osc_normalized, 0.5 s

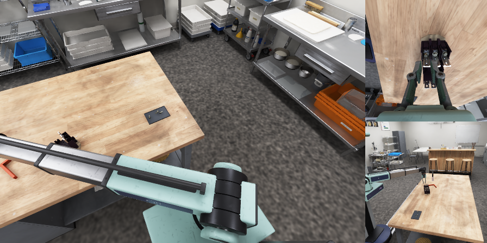R 635 630 143, 9 -19 -98, 93 38 1, 20. Base. Camera 20 138 899, 52 -25 -82, -44 -90 0

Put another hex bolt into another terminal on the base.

[0.049, -0.424, 0.041, 0.025, 0.017, 0.498, 0.58, 0.000, 0.000, 0.000]
